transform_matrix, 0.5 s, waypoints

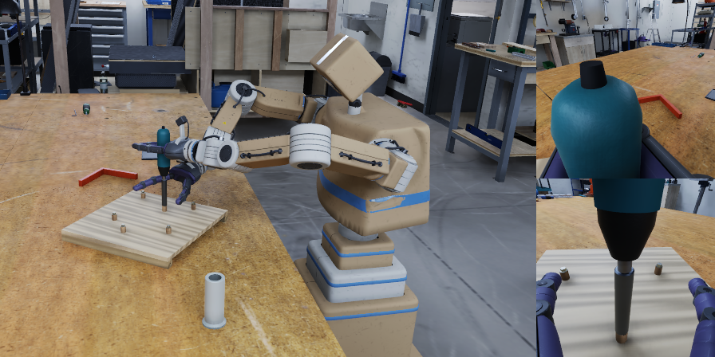R 630 81 847, 70 69 -21, 70 -71 0, 126, tips 0 -75 146, 0 74 147. L 651 15 967, 69 -72 -9, -72 -69 2, 0, tips 0 -23 143, 0 -30 157. Base. Camera 707 1523 1440, -24 -91 -35, -97 23 5
right matrix: 0.145 0.704 0.695 0.630 0.148 -0.710 0.688 0.081 0.978 0.003 -0.207 0.847; gripper: 0.126; thumb: 0.000 -0.075 0.146; index: 0.000 0.074 0.147
left matrix: 0.075 -0.722 0.688 0.651 -0.054 -0.692 -0.720 0.015 0.996 0.017 -0.091 0.967; gripper: 0.000; thumb: 0.000 -0.023 0.143; index: 0.000 -0.030 0.157
base: 0.000 0.000 0.000

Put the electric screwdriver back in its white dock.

right matrix: 0.145 0.704 0.695 0.630 0.149 -0.710 0.688 0.081 0.978 0.004 -0.208 0.847; thumb: 0.000 -0.074 0.146
left matrix: 0.072 -0.722 0.688 0.651 -0.048 -0.692 -0.721 0.016 0.996 0.019 -0.084 0.967; thumb: 0.005 -0.057 0.110; index: -0.005 0.027 0.138
